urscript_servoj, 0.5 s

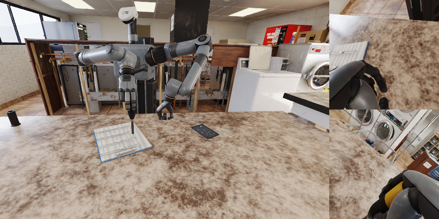R joints 86 9 -61 62 -130 70 -132, 581 231 1000, 4 2 -100, 92 38 5, 26, tips 17 27 123, 26 70 124, 6 70 123, -14 42 56. L joints 81 105 -119 116 -67 44 91, 346 340 833, 3 33 -94, 7 94 34, 1, tips 17 -34 107, 25 -59 109, 6 -44 75, -13 -40 67. Torso joints 636. Base. Camera 1150 526 1245, -90 -23 -38, -26 97 2
servoj([1.5061, 0.1570, -1.0575, 1.0829, -2.2662, 1.2258, -2.3031]) # right
rq_move(185) # right
set_thumb([0.017, 0.027, 0.123]) # right
set_index([0.026, 0.070, 0.124]) # right
set_middle([0.006, 0.070, 0.123]) # right
set_ring([-0.014, 0.042, 0.056]) # right
servoj([1.4110, 1.8345, -2.0817, 2.0256, -1.1630, 0.7759, 1.5958]) # left
rq_move(251) # left
set_thumb([0.017, -0.034, 0.107]) # left
set_index([0.025, -0.059, 0.109]) # left
set_middle([0.006, -0.044, 0.075]) # left
set_ring([-0.013, -0.040, 0.067]) # left
set_torso([0.636])
set_base([0.000, 0.000, 0.0000])

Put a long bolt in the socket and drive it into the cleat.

servoj([1.4575, 0.1621, -1.0458, 1.0338, -2.1950, 1.1054, -2.5191]) # right
rq_move(225) # right
set_thumb([0.021, 0.061, 0.109]) # right
set_index([0.026, 0.054, 0.120]) # right
set_middle([0.005, 0.052, 0.117]) # right
set_ring([-0.013, 0.042, 0.056]) # right
servoj([1.3630, 2.0374, -2.0682, 2.1783, -1.5886, 0.8393, 1.2311]) # left
set_thumb([0.017, -0.034, 0.108]) # left
set_index([0.025, -0.060, 0.109]) # left
set_ring([-0.013, -0.040, 0.066]) # left
set_torso([0.631])
